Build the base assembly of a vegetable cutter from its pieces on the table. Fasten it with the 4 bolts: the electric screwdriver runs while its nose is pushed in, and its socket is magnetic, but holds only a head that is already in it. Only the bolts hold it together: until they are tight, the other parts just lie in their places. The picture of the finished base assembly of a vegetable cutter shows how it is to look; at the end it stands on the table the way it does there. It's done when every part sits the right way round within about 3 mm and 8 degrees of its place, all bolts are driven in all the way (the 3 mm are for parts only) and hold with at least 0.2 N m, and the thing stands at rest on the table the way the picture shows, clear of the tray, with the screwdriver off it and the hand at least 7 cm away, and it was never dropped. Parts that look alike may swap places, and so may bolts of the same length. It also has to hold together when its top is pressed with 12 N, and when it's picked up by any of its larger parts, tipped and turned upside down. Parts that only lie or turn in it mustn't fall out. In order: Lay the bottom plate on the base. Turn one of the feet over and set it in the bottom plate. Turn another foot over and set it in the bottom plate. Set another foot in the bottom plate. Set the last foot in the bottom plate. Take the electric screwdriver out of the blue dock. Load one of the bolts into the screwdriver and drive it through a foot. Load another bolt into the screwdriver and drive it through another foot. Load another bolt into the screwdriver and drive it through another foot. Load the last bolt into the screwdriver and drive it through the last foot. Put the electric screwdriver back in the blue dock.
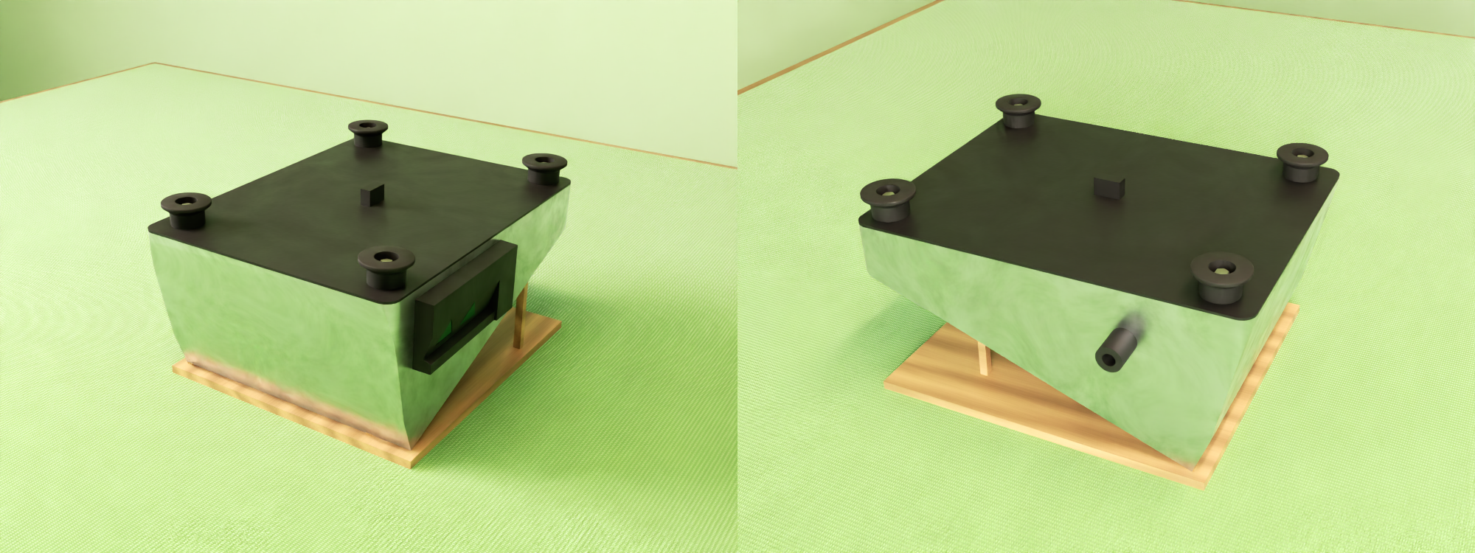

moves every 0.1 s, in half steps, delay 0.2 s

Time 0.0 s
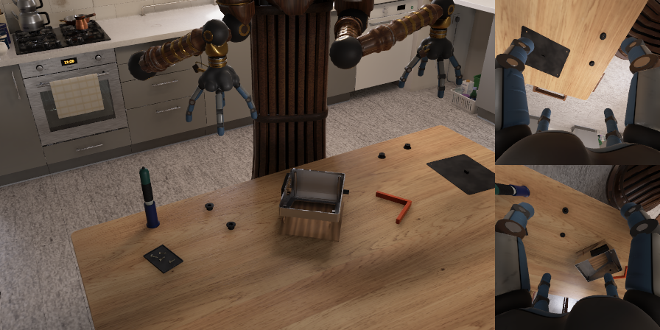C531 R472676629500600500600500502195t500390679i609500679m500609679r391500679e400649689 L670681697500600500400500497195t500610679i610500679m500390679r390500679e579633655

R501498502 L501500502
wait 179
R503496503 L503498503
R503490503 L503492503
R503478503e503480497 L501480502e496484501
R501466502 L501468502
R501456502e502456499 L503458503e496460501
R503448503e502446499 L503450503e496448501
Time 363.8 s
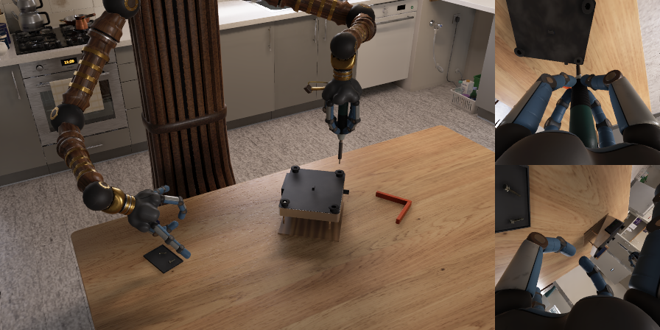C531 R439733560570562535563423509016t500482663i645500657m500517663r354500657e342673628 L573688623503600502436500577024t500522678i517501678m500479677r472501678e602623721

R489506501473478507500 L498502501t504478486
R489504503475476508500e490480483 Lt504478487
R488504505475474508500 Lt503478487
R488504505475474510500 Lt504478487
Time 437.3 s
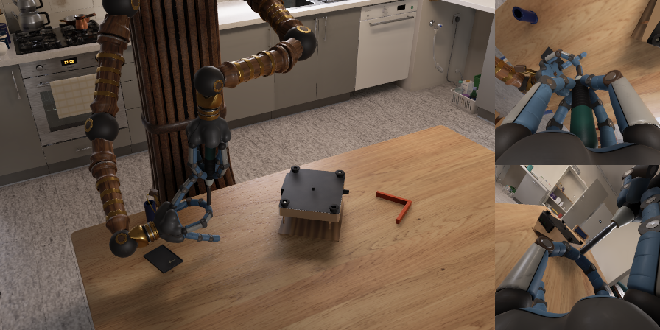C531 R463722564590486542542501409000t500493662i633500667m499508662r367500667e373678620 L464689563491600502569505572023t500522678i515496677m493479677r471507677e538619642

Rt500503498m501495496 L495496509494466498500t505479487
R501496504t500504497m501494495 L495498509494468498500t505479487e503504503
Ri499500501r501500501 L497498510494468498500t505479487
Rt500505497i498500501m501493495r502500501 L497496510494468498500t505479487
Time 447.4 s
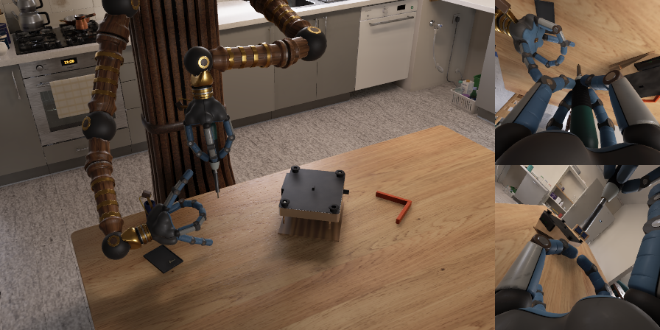C531 R457723561590487541542502409008t500486663i643500660m500513662r358500661e371676618 L468683575507598482490518598023t500522678i515496677m493479677r472507677e548622648

R488506499517504528500 L588498495506490502500t505479487e543498526
R490504499519504530500 L595498493506490502500t505479487
R490504499518504532500 L599502496506490502500t505479487
R490504499518504532500 L598504498506490502500t505479487e541500532
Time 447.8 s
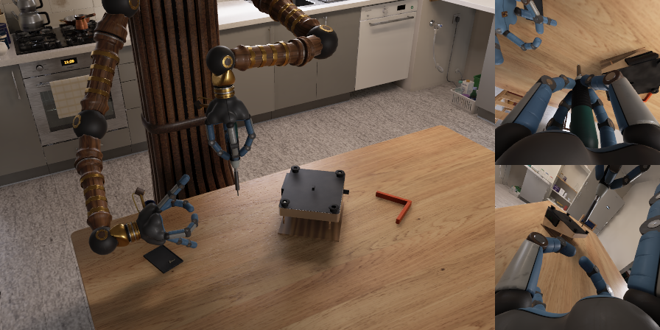C531 R451724559592498539538519410016t500482663i646500658m500518663r354500658e362676621 L485683576506599486484515598023t500522678i515496677m493479677r472507677e559623654

R489504501519506530500 L598500498504490501500t505479487
R489504501517506529500e468482496 L599494496504490501500t505479487
R490504499516504531500 L597494495506490502500t505479487
R492504498518504532500 L597496495506490502500t505479487e525490521
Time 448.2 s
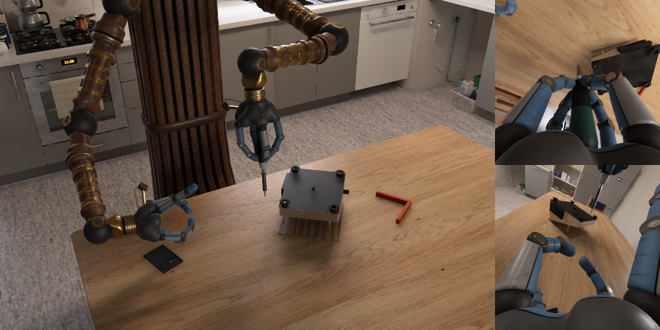C531 R449727558592515537528541413016t500482663i646500658m500518663r354500658e353675624 L506684575506599491476511597023t500522678i515496677m493479677r472507677e569623662

R492504498519504530500 L596502497504490501500t505479487
R492504500518506532500 L598504498504490499500t505479487
R492506500516508531500 L596504497504490499500t505479487i478506486e517492515
R491506502515510529500 L596502497504488501500t505479487
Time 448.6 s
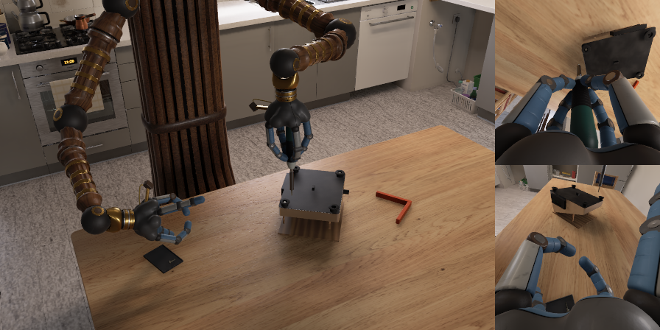C531 R447729557587532537513558420016t500482663i646500658m500518663r354500658e347670622 L528684573504600495469506595023t500522678i515496677m493479677r472507677e575622669

R491504502515514529500 L592500498504490501500t505479487
R493504502515518529500 L583502500504492501500t505479487e509490506
R493504502513518528500 L566508501502492501500t505479487
R491504502511518528500 L545516502t505479487
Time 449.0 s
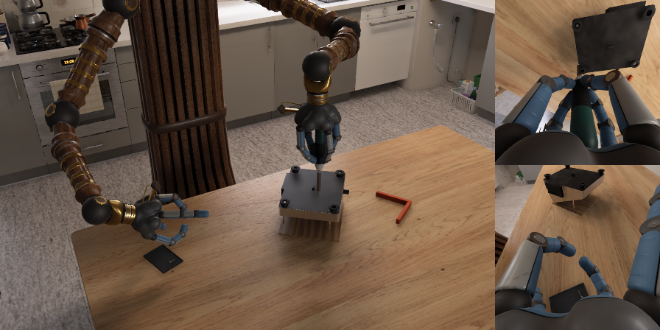C531 R445731557581547535492569428016t500482663i646500658m500518663r354500658e341666621 L549686572503600499461502592023t500522678i515496677m493479677r472507677e579621673

R492504500511520528500e477470485 L523522500501498498500t505479487
R490504499511520528500 L506520500t505479487
R491504502511520528500 Lt505479487
R491504502511520528500 L499498504t505479487
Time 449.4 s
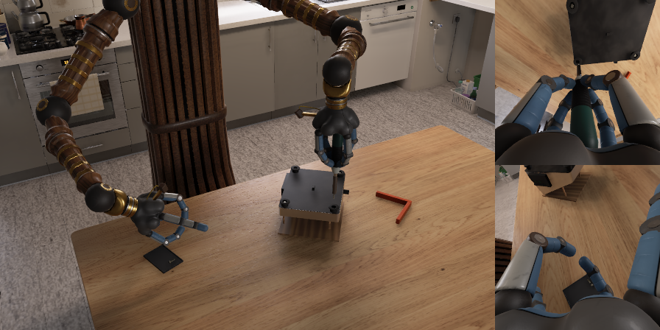C531 R443733556574561529466571438016t500482663i646500658m500518663r354500658e335661620 L560690572503600501458500591023t500522678i515496677m493479677r472507677e580621674

R491506502513518528500 L501496504t505479487
R494506500513518528500 Lt505479487
R496506499511520528500 Lt505479487
R492506498509522527500 Lt505479487
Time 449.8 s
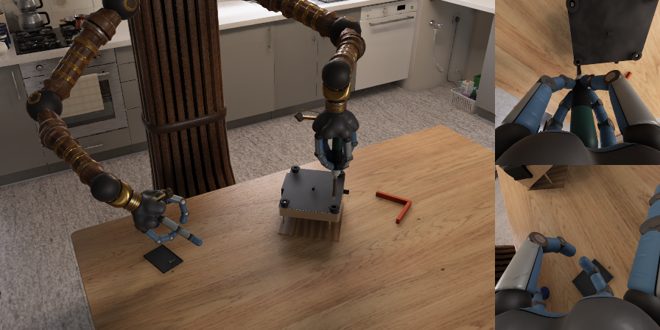C531 R440736556563573525443566452016t500482663i646500658m500518663r354500658e332654616 L559692572503600501458500591023t500522678i515496677m493479677r472507677e580622674

R492504500507524527500e507462467 Lt505479487
R493506502505524526500 Lt505479487
R494504500503526526500 Lt505479487
R494504500502528523500 Lt505479487
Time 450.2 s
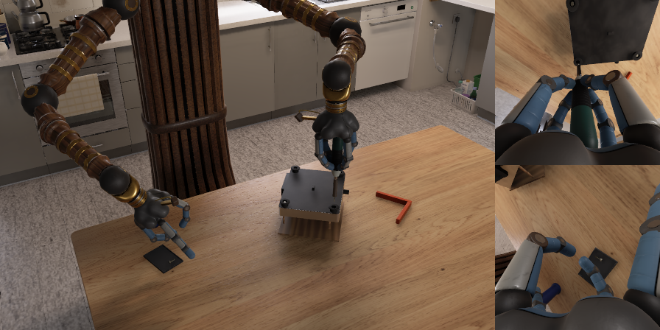C531 R438738555550584522423555468016t500482663i646500658m500518663r354500658e331646610 L560692572503600501458500591023t500522678i515496677m493479677r472507677e580622674

R492504500500528523500 Lt505479487i478505486
R492506498498528522500 Lt505479487
R492508500498530522500 Lt505479487
R494508500498530522500 Lt505479487
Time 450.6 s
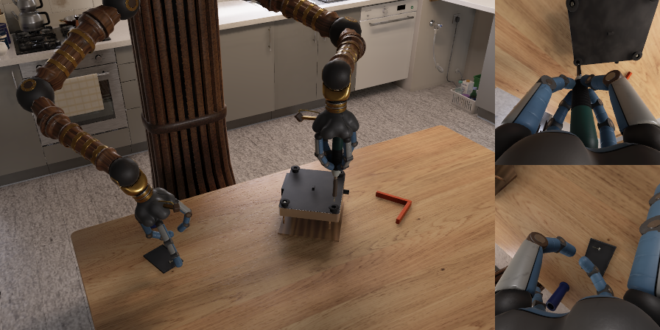C531 R436740554538591514409540487016t500482663i646500658m500518663r354500658e332640606 L559692572503600501458500591023t500522678i515496677m493479677r472507677e580622674

R494508500498528522500e526480472 Lt505479487
R493508502498528522500 Lt505479487
R493506502498528522500 Lt505479487
R493506502500526523500 Lt505479487
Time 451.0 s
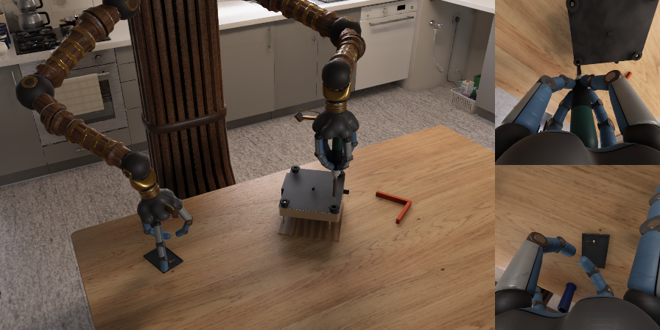C531 R434743553524597506403524509016t500482663i646500658m500518663r354500658e334636602 L559692572503600501458500591023t500522678i515496677m493479677r472507677e580622674

R494504500500520516500e531522494 Lt505479487
R498504499499514512500e524558519 Lt505479487
R499504502499514512500e526592540 Lt505479487
R495512503499514512500e534602549 Lt505479487
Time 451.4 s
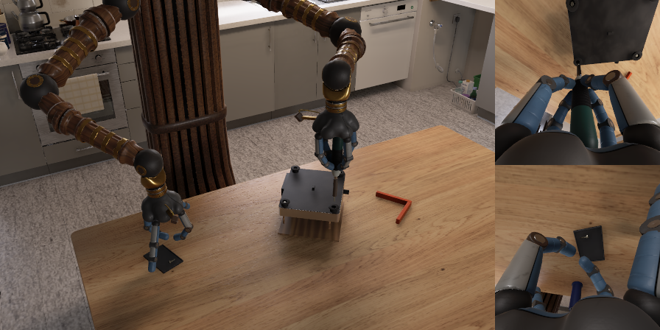C531 R432744552510599502404509527016t500482663i646500658m500518663r354500658e339636600 L560692572503600501458500591023t500522678i515496677m493479677r472507677e580622674

R493528502499514512500e542590543 Lt505479487
R498536501499512510500e544572535 Lt505479487
R501534502e538558529 Lt505479487
R501522504e525538521 Lt505479487
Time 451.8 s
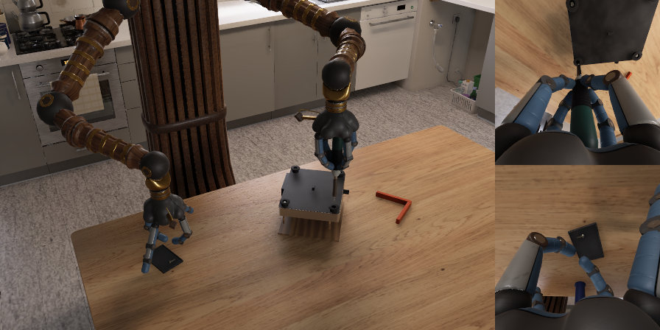C531 R430748552502600502407502538016t500482663i646500658m500518663r354500658e344656610 L559692572503600501458501591023t500522678i515496677m493479677r472507677e580622674

R499508504 Lt505479487
R499500504 Lt505479487
Lt505479487
Lt505479487
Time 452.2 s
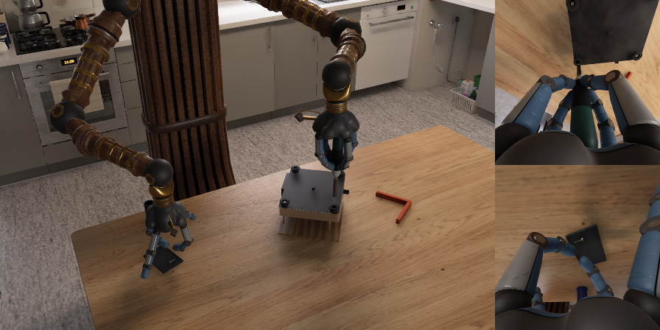C531 R431753552500600502408499540016t500482663i646500658m500518663r354500658e348665615 L560692572503600501458500591023t500522678i515496677m493479677r472507677e580622674

Lt505479487
Lt505479487
Lt505479487
Lt505479487
Lt505479487
Lt505479487
Lt505479487
Lt505479487
Lt505479487
Lt505479487
Lt505479487
Lt505479487
Lt505479487
Lt505479487
Lt505479487
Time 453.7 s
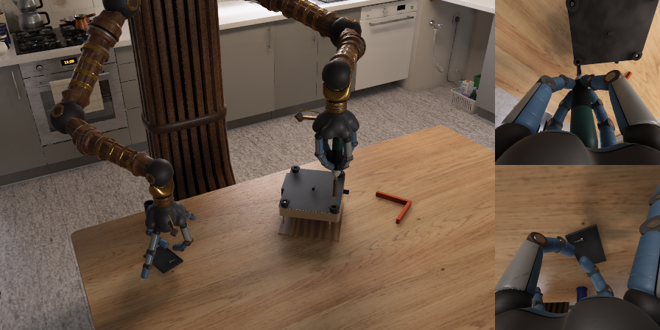C531 R430753552500600501408499540016t500482663i646500658m500518663r354500658e349665615 L560692572503600501458500591023t500522678i515496677m493479677r472507677e580622674

Lt505479487
Lt505479487
L499498502t505479487
L498502501t505479487
L498504501t505479487
L499506502t505479487
L501506502t505479487
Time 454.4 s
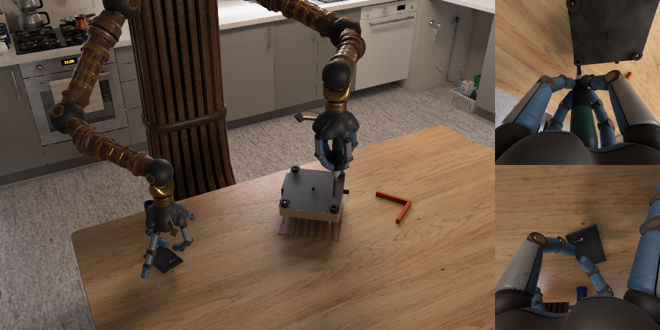C531 R430753552500600501408499540016t500482663i646500658m500518663r354500658e349665615 L559692571503600501458500591023t500522678i515496677m493479677r472507677e580622674

L501506504t505479487
L499506504t505479487
L499508504t505479487
L499508504t505479487
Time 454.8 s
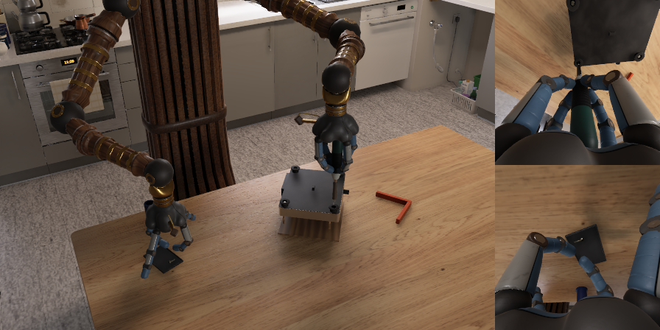C531 R430753552500600501408499540016t500482663i646500658m500518663r354500658e349665615 L559694571503600501458500591023t500522678i515496677m493479677r472507677e579623674

L499506502t505479487
L499506502t505479487r539490472
L499506504t505479487
L499506504t505479487
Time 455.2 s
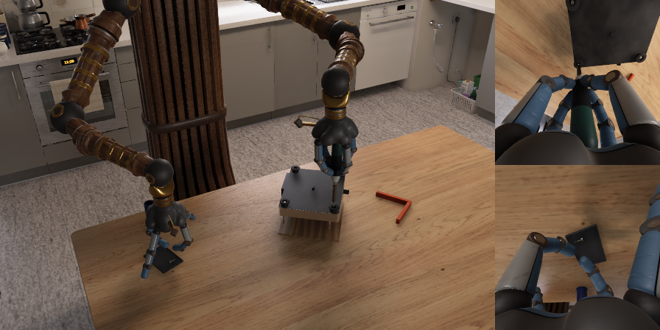C531 R430753552500600501408499540016t500482663i646500658m500518663r354500658e349665615 L559697571503600501458500591023t500522678i515496677m493479677r472507677e579624674

L501506502t505479487
L501506502t505479487
L499496504t505479487
Lt505479487
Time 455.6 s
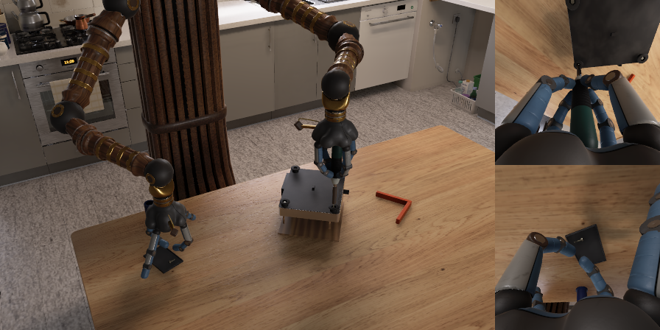C531 R430753552500600501408499540016t500482663i646500658m500518663r354500658e349664615 L559699571503600501458500591023t500522677i515496677m493479677r472507677e578625674

Lt505479487
Lt505479487
Lt505479487
Lt505479487
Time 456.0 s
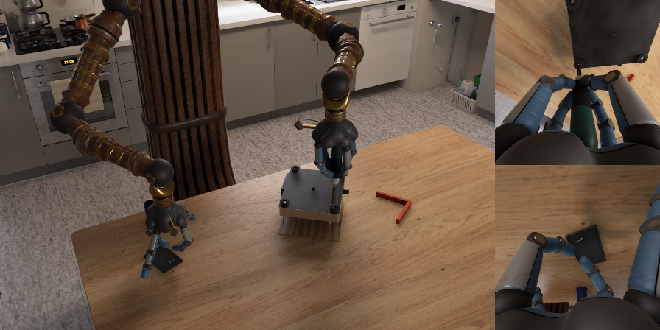C531 R430753552500600501408499540016t500482663i646500658m500518663r354500658e349665615 L559699571503600501458500591023t500522677i515496677m493479677r472507677e578626674

Lt505479487
L501500502t505479487
L501506502t505479487
L501508504t505479487
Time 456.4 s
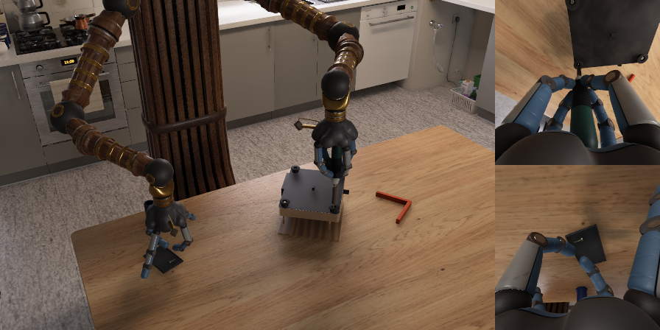C531 R430753552500600501408499540016t500482663i646500658m500518663r354500658e349665615 L559699571503600501458500591023t500522677i515496677m493479677r472507677e578626674

L501494502t505479487
Lt505479487i478506486
L499498502t505479487m499537472
Lt505479487
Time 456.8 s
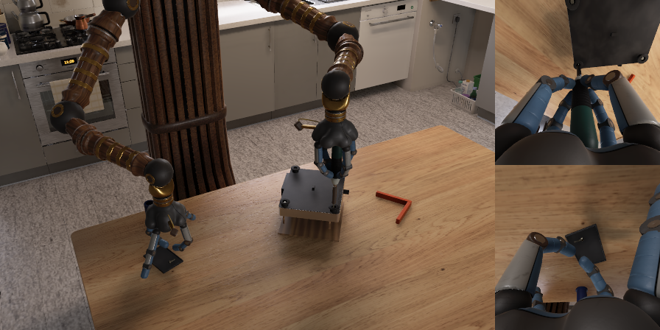C531 R430753552500600501408499540016t500482663i646500658m500518663r354500658e349665615 L559698571503600501458500591023t500522677i515496677m493479677r472507677e578626674

Lt505479487
Lt505479487m499537473
L501496504t505479487
L501502504t505479487
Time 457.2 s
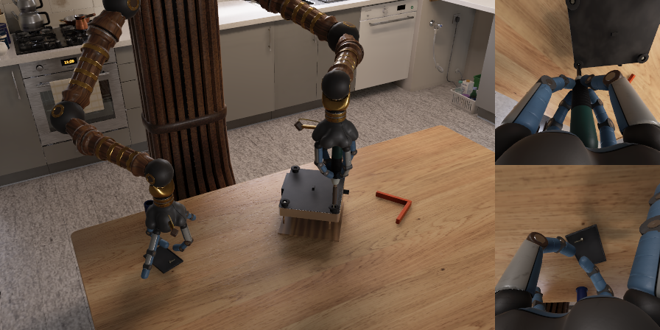C531 R431753552500600501408499540016t500482663i646500658m500518663r354500658e349665615 L559699571503600501458500591023t500522677i515496677m493479677r472507677e578626674

L501506504t505479487
L499508504t505479487
L499506504t505479487
L499506504t505479487
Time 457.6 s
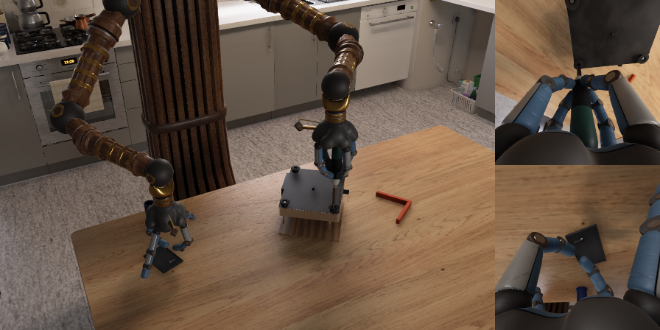C531 R430753552500600501408499540016t500482663i646500658m500518663r354500658e349665615 L559700571503600501458500591023t500522677i515496677m493479677r472507677e578626674

L501506502t505479487
L501506502t505479487
L499496504t505479487
Lt505479487
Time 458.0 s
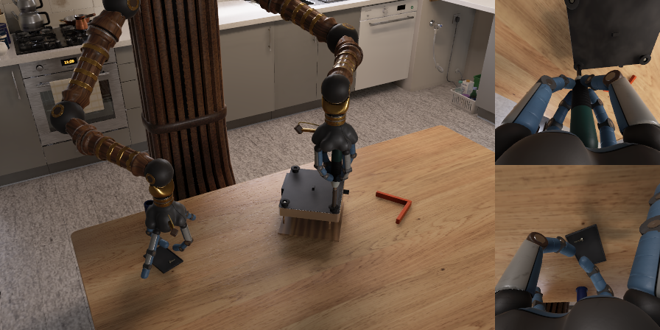C531 R430753552500600501408499540016t500482663i646500658m500518663r354500658e349665615 L559702571503600501458501591023t500522677i515496677m493479677r472507677e578628674

Lt505479487
Lt505479487
Lt505479487
Lt505479487
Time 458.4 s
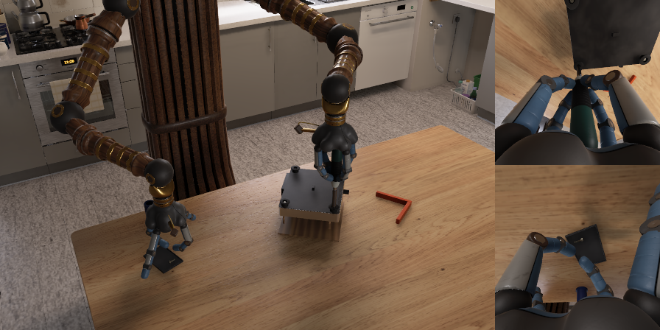C531 R430753552500600501408499540016t500482663i646500658m500518663r354500658e349665615 L559702572503600501458500591023t500522677i515496677m493479677r472507677e578628674

Lt505479487
Lt505479487
Lt505479487
Lt505479487
Lt505479487
Lt505479487
Lt505479487
Lt505479487
Lt505479487
Lt505479487
Lt505479487
Lt505479487r539490473
Lt505479487
Lt505479487
Lt505479487
Lt505479487
Lt505479487
Lt505479487
Lt505479487
Lt505479487
Lt505479487
Lt505479487
Lt505479487
Lt505479487
Lt505479487
Lt505479487
Lt505479487
Lt505479487
Lt505479487
Lt505479487
Lt505479487
Lt505479487
Lt505479487
Lt504479487
Lt504479487
L501500502t504479487
L501504502t504479487
L499506504t504479487
L499506504t504479487
L501506502t504479487
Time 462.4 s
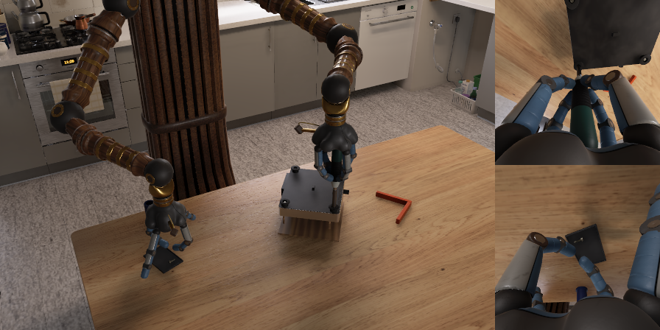C531 R430753552500600501408499540016t500482663i646500658m500518663r354500658e349664615 L559702572503600501458500591023t500522677i515496677m493479677r472507677e578628674

L501506502t504479487
L499506504t504479487
L499506504t504479487
L499506504t504479487
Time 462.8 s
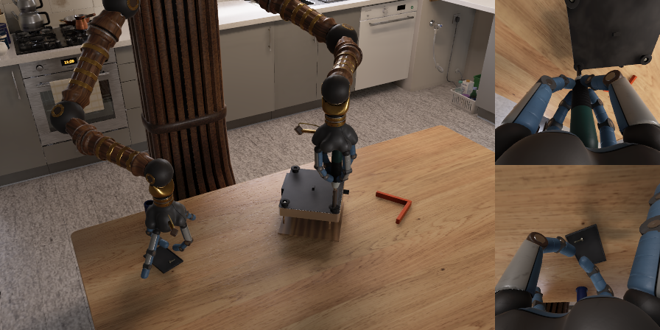C531 R430753552500600501408499540016t500482663i646500658m500518663r354500658e349665615 L560702571503600501458501591023t500522677i515496677m493479677r472507677e577628674

L501506504t504479487
L501506504t504479487
Lt504479487
L499508504t504479487i477506486
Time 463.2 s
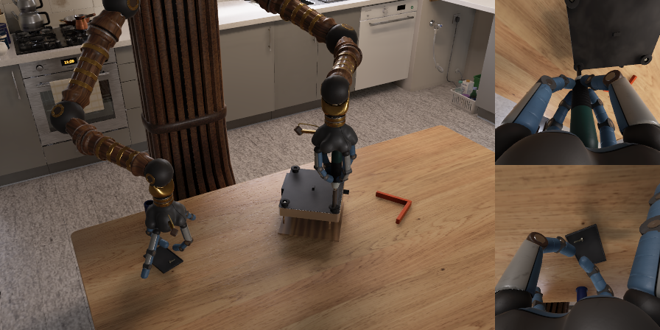C531 R430753552500600501408499540016t500482663i646500658m500518663r354500658e349665615 L559703571504600501458501591023t500522677i515496677m493479677r472507677e577628674

Lt504479487
Lt504479487
Lt504479487
L501506504t504479487
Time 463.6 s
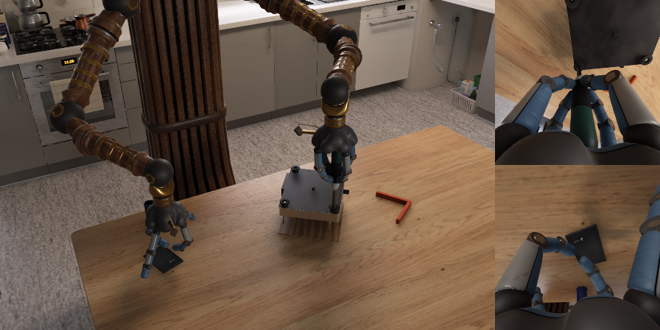C531 R430753552500600501408499540016t500482663i646500658m500518663r354500658e349665615 L559703571504600501458501591023t500522677i515496678m493479677r472507677e577628674

L501508504t504479487
Lt504479487
Lt504479487
Lt504479487
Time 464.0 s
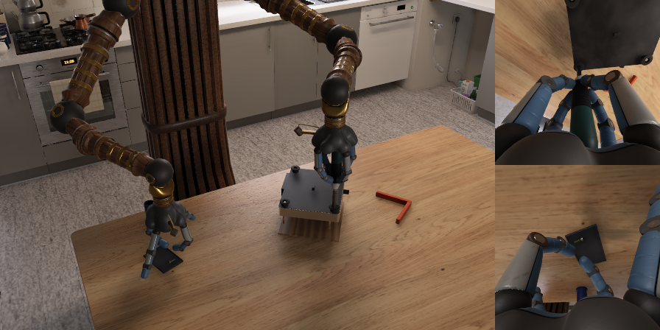C531 R430753552500600501408499540016t500482663i646500658m500518663r354500658e349665615 L559703571504600501458501591023t500522677i515496678m493479677r472507677e577629674

Lt504479487
Lt504479487e423630502
Lt504479487
Lt504479487i477506485m500538472
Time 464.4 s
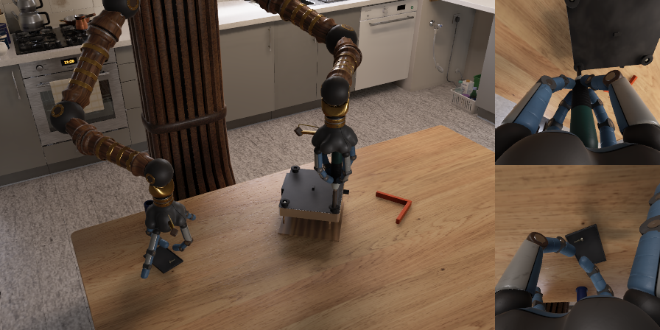C531 R430753552500600501408499540016t500482663i646500658m500518663r354500658e349665615 L559703571504600501458501591023t500522677i515496678m493479677r472507677e577629674

L500508508t504479488m500537473
Lt504479488
L498506506t504479488
L498506506t505479488
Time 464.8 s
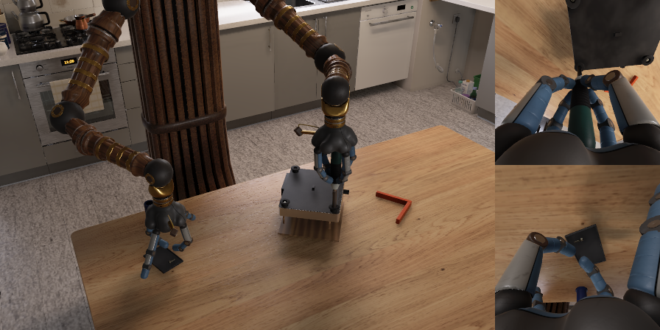C531 R430753552500600501408500540016t500482663i646500658m500518663r354500658e349665615 L559703571503600500458501591023t500521677i515496678m493479677r472507677e568645675

L500508506t505479487
L502508509t505479487
Lt505479487
L504506507t505479487
